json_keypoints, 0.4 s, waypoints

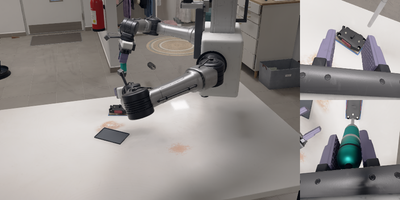R 489 -38 318, 25 10 -96, 36 -93 0, 32. L 475 78 193, 55 -76 -35, -81 -59 0, 45. Base. Camera 62 1579 948, 16 -87 -46, -99 -17 -2
{"right": {"points": [459.2, -49.6, 433.7, 479.8, -13.5, 318.2, 498.3, -61.9, 318.0]}, "left": {"points": [408.5, 168.6, 235.1, 448.5, 58.5, 193.3, 501.2, 96.9, 193.4]}, "base": [0.0, 0.0, 0.000]}

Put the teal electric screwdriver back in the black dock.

{"right": {"points": [459.3, -49.5, 434.5, 485.6, -28.2, 318.9, 492.8, -46.9, 318.9]}, "left": {"points": [407.9, 169.6, 285.4, 445.5, 58.0, 243.6, 502.4, 99.2, 243.6]}, "base": [-0.2, 0.1, 0.000]}
